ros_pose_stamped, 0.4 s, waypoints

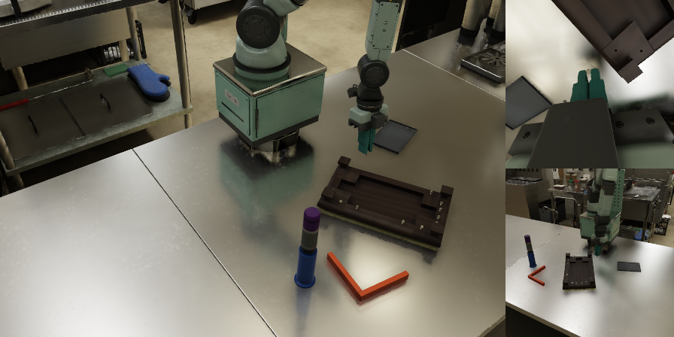R 295 117 83, 14 -5 -99, -6 -100 4, 6. Camera 972 -708 882, -63 42 -65, 56 83 0
pose: {position: {x: 0.2948, y: 0.1166, z: 0.0828}, orientation: {x: 0.997, y: -0.029, z: 0.072, w: 0.021}}
gripper: {position: 0.0060}

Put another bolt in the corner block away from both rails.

pose: {position: {x: 0.3006, y: 0.0993, z: 0.0805}, orientation: {x: 0.959, y: -0.242, z: 0.134, w: 0.058}}
gripper: {position: 0.0003}
